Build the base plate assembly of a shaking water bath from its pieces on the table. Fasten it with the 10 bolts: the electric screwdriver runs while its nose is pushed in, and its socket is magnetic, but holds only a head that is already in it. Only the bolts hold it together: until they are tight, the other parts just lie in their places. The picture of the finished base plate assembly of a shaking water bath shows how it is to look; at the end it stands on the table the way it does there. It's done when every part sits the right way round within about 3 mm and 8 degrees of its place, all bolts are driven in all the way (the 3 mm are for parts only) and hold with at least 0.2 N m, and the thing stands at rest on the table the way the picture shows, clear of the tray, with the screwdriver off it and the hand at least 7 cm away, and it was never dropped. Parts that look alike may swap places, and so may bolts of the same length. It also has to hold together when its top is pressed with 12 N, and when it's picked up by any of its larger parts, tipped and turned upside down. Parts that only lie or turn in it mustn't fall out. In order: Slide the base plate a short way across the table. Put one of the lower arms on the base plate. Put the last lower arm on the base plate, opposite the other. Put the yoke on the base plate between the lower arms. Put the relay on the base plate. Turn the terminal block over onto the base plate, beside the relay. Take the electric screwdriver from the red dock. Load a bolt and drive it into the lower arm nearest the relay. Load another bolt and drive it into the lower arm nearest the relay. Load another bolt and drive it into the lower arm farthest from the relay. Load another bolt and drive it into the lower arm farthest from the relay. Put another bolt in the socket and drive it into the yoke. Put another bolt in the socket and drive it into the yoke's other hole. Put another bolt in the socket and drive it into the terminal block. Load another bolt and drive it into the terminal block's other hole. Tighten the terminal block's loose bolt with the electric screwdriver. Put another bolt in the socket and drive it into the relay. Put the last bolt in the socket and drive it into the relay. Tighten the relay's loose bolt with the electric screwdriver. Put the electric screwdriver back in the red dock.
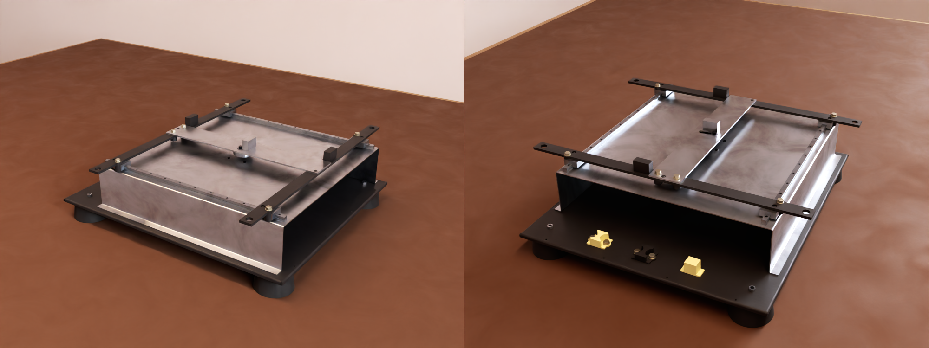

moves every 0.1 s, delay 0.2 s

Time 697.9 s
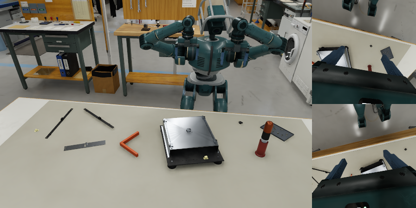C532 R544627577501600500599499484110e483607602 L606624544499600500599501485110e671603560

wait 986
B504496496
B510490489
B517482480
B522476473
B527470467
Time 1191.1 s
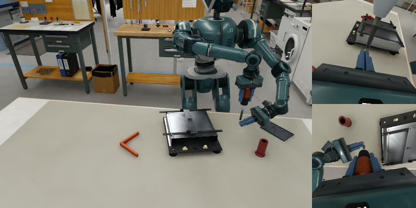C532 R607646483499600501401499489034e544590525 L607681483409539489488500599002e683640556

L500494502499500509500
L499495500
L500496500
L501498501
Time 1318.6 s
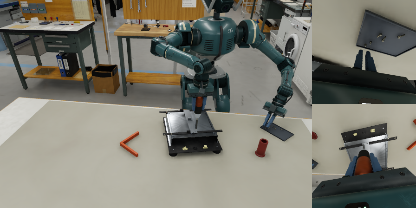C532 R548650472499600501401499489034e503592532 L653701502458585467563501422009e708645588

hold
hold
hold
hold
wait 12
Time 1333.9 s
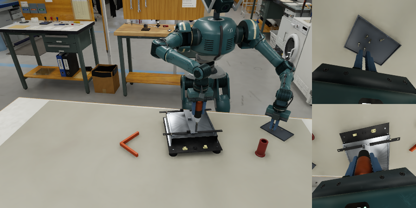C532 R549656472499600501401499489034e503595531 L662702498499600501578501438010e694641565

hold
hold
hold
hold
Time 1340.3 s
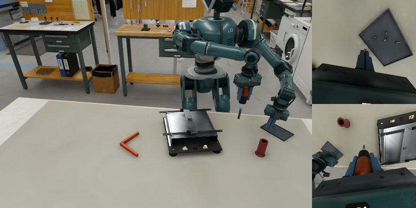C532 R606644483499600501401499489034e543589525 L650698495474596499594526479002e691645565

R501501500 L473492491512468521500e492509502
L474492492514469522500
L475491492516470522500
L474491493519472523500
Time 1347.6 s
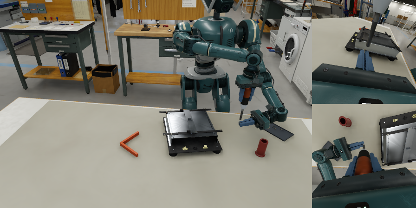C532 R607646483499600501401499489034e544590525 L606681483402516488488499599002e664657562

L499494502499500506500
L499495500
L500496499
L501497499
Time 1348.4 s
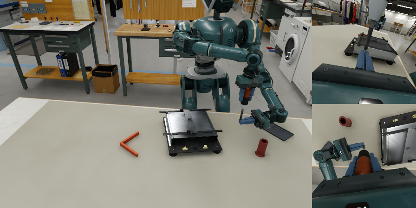C532 R607645483499600501401499489034e544590525 L606678483401508488488499599002e663658563

L498497499
L499497499
L500496500
R500500501500511500500
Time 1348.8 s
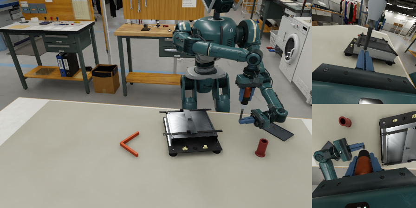C532 R607645483498600501401499489034e544590525 L606678483401508488488499599002e663658563

R500500501500526500500 L500497501
R500501501500536500500
R500502500500539500500 L500499500
R500502500500540500500e501496501
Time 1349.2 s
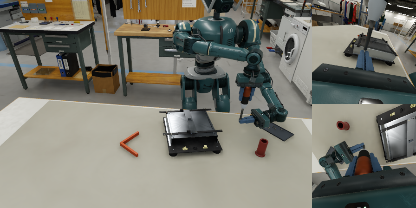C532 R607645483499600501402499519034e544589525 L606677484401508488488499599001e663658563

R499501500500540500500 Le502498498
R500501500500538500500 L500498500500500501500
R500501500500536500500
R499502500501515500500 L499500500500500501500
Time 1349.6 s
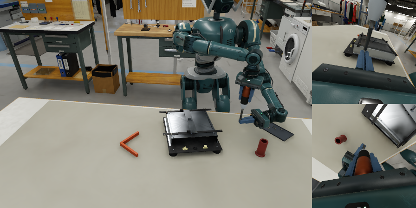C532 R607645483500600501427499568034e544587525 L606677483401508488488499599001e664658563

R499501500500485500500
R500501501500464500500
R500501501500458500500
R500501500500458500500
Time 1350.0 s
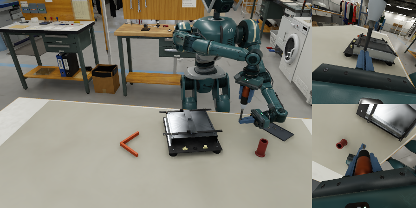C532 R607645483500600501421499562034e544587525 L605677483401507488488499599002e663658563

R500501499500457500500
R500501499500456500500
R500501500500457500500
R500500500500474500500
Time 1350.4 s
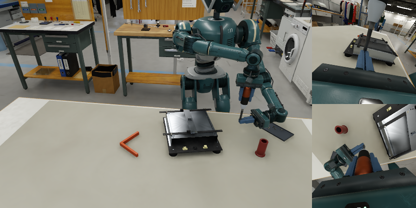C532 R607645483499600501400498504034e545589525 L606677483401507488488499599002e663658563

R500500500500497500500
R500500500500507500500
R500500500500505500500
hold
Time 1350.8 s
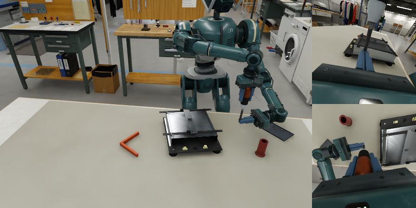C532 R607645483498600501401499487034e545589525 L605677483401507488488499599001e663658563

L500499500499500501500
hold
hold
hold
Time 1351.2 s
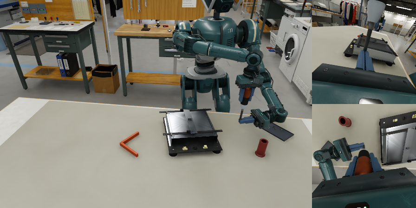C532 R607645483499600501401499488034e545589525 L605677483401507488488500599001e663658563

hold
hold
hold
hold
hold
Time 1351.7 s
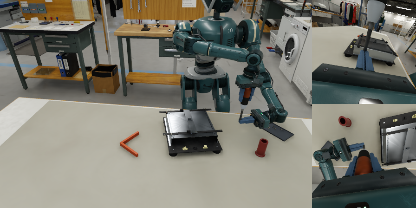C532 R607645483498600501401499488034e545589525 L605677483401507488488500599001e663658563

hold
hold
hold
hold
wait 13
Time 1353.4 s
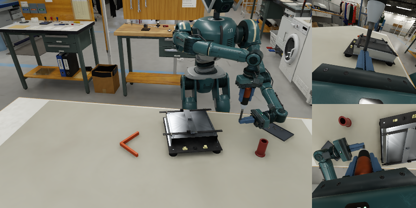C532 R607646483498600501401499488034e545589525 L605677483401507488488500599001e663658563

hold
hold
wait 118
L500500501500500500514
L500501501500500500508
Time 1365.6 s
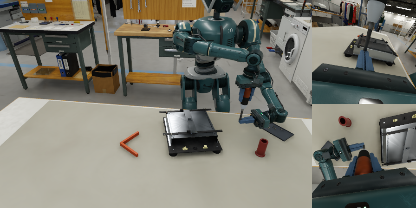C532 R607646483498600501401499488034e545589525 L605677483401507488488500599001e663658563

hold
L501501500
R501497500 L503501500
R499494500 L509502501499500498500
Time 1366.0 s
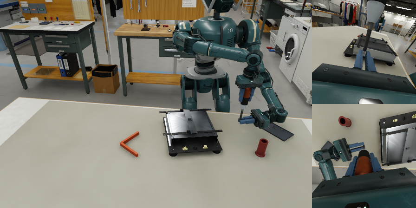C532 R607646483498600501401499489034e545590525 L606677483401507488488500599008e663658563

R496492500 L515504503496501496500
R488492498 L520505506490502492500
R478493497 L525506509483504487500
R466494494 L527507510476506481500
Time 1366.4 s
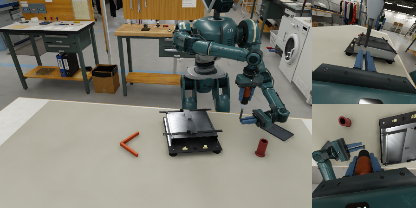C532 R606644483498600501401499488034e543588525 L610678484401510488489504599008e667658564

R456495493 L527510511471508477500
R450497491 L525511511469512475500
R447499491 L524511511470515475500
R448500491500501500500 L523510509471517475500
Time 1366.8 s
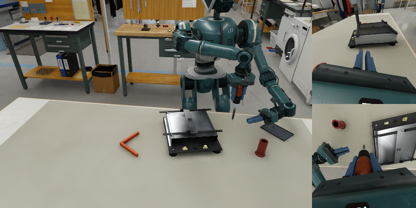C532 R593642481499600501401499489034e533587525 L620681488405530489501535594008e674658568

R449500491 L523509509472519475500
R451501491 L522507508474522476500
R451504491 L522507508476524476500
R452508491 L522507508478526476500
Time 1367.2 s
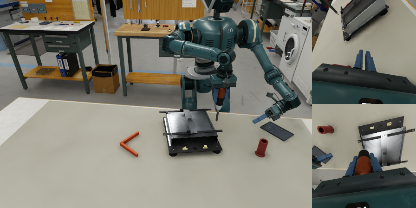C532 R569642477499600501401499489034e513588529 L631686492421561492544565562008e685655571

R454510492 L522508509480528476500
R462511494 L523508509482530476500
R473512496 L523508509484531476500
R485510497 L524508509487532477500
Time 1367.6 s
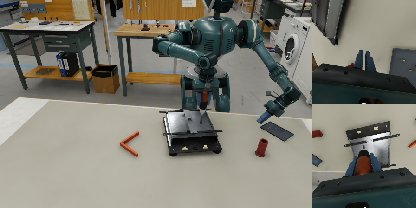C532 R550646473499600501401499489034e502591532 L640689495444583495581556517008e691650570

R493507497 L525509511490534477500
R497503498 L527512511492534478500
L526515511495534479500
L523517509498529481500e506491497
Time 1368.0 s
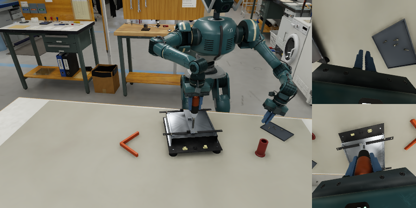C532 R544650472499600501401499489034e500593533 L650693499473596499591525467008e695645569

L516518506499523485500
L510515504500515491500
L504511502500508496500
L501506501
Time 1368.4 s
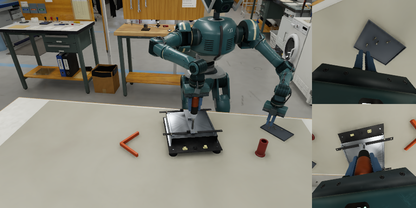C532 R544651472499600501401499489034e500593533 L658700503497600501575503434008e696643568

hold
hold
hold
hold
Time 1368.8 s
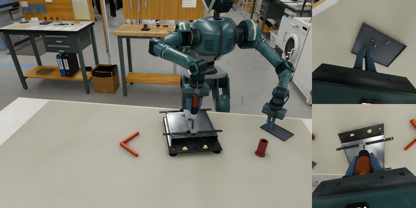C532 R544650472499600501401499489034e500593533 L659702503499600501572501431008e696643568

hold
hold
hold
hold
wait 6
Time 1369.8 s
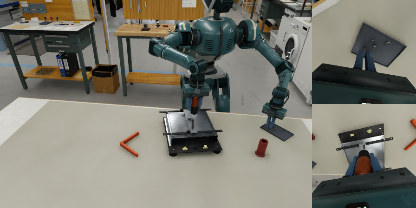C532 R544651472499600501401499489034e500593533 L659702503499600501572501431008e696643568

hold
hold
hold
hold
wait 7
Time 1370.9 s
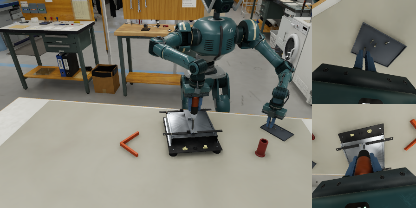C532 R544651472499600501401499489034e500593533 L659702503499600501572501431008e696643568

hold
hold
hold
hold
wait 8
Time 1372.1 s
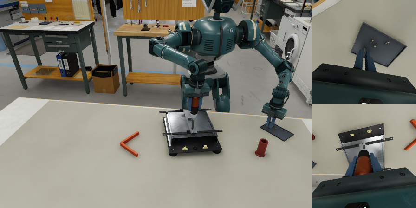C532 R544651472499600501401499489034e500593533 L659702503499600501572501431008e696643568

hold
hold
hold
hold
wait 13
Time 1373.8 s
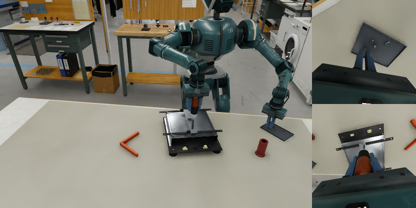C532 R544651472499600501401499489034e500593533 L659702503499600501572501431008e696643568

hold
hold
hold
hold
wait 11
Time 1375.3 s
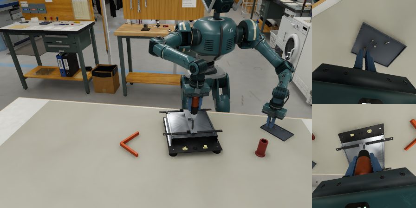C532 R544651472499600501401499489034e500593533 L659702503499600501572501431008e696643568

hold
hold
hold
hold
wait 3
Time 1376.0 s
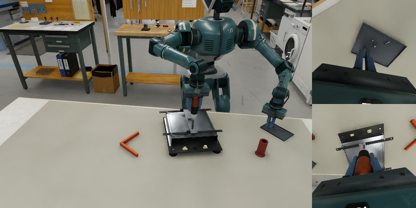C532 R544651472499600501401499489034e500593533 L659702503499600501572501431008e696643568

hold
hold
hold
hold
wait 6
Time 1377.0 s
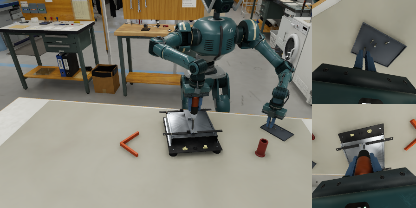C532 R544651472499600501401499489034e500593533 L659702503499600501572501431008e696643568

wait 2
R500501500 L500501500500499499500
R500503500 L500503500500498499500
R500505500 L499506499500497500500
R500504500 L500508499
R500503500 L500508500500498500500
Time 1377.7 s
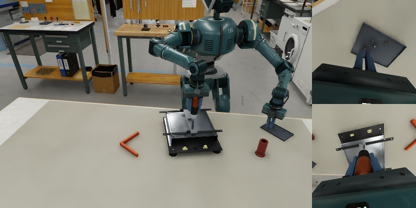C532 R544652472499600501401499489034e500594533 L659703503500600501574501432008e695644568

R499502499 L500507501
R499501500 L499505500
R500501500 L500503499
L500502500
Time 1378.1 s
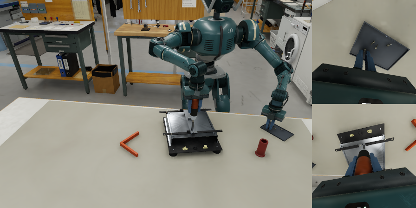C532 R543653472499600501401499489034e500594533 L659706503500600501575501434008e695645568

R500500500
hold
L501501500500500500492
hold
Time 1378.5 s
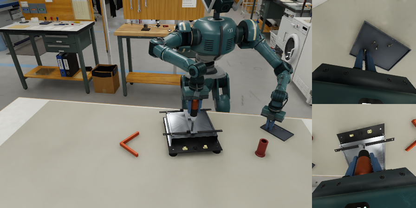C532 R543654472499600501401499489034e500594533 L659707503500600501575501434008e695645568

hold
hold
hold
hold
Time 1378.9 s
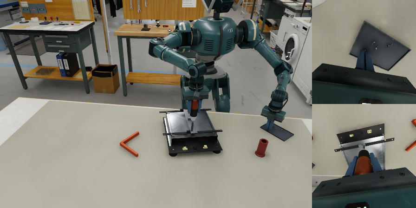C532 R543654472499600501401499489034e500594533 L659707502499600501575501434002e695645568

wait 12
R501500500 L499498500500499501500
L498494499500497502500
R500500500 L493488497500490506500
R499500500499500500500 L486482495500483510500
L479482493502475514500
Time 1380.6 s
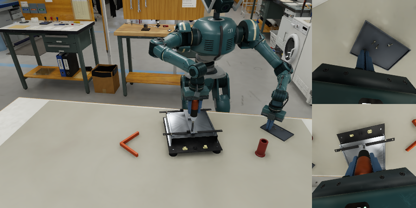C532 R544654472499600501401499489034e501595533 L658704502496600501579504439002e695645568

R499500500 L474484490504469518500
R499500500 L473487488506466520500
R499500500 L473490489507466521500
R499501500 L474490490510466521500
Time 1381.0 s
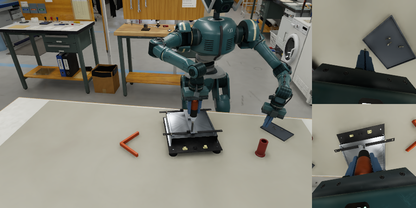C532 R543655472499600501401499489034e500595533 L648697498472596499593527476002e692647568

L475491490513467522500
R499502500 L475491489515469522500
R500504500e501498500 L476493490517470522500
R500505500 L476493491519472522500e487508500
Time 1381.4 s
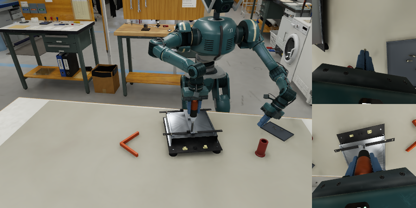C532 R543655472499600500401499489034e500595533 L637694494445584496580554526002e687652569

R501505499 L477493490521473522500
L478492489523475522500
R500505500 L477493489525477523500
L476492490527479523500
